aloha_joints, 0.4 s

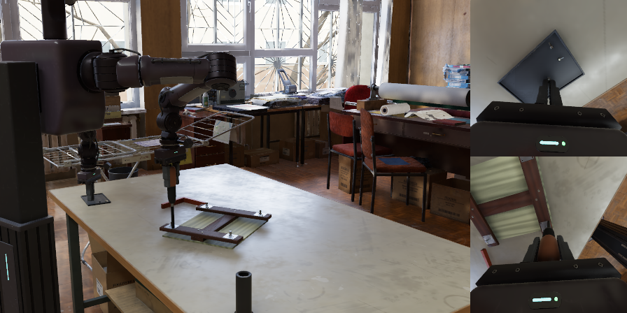R joints 93 54 -116 129 -70 -14 71, 327 -199 197, 0 -1 -100, -100 -2 0, 34. L joints 72 51 -122 75 -43 0 -134, 444 378 15, 0 0 -100, -95 -33 0, 4. Torso joints 838. Base. Camera -931 -1360 651, 80 57 -21, 58 -82 0
[1.260, 0.898, -2.121, 1.309, -0.755, -0.001, -2.343, 0.03, 1.623, 0.947, -2.032, 2.253, -1.226, -0.244, 1.242, 0.31, 0.838, 0.000, 0.000, 0.000]

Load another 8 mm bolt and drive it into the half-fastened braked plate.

[1.259, 0.900, -2.122, 1.309, -0.753, 0.000, -2.344, 0.00, 1.639, 0.962, -2.019, 2.278, -1.237, -0.234, 1.243, 0.01, 0.838, 0.000, 0.000, 0.000]
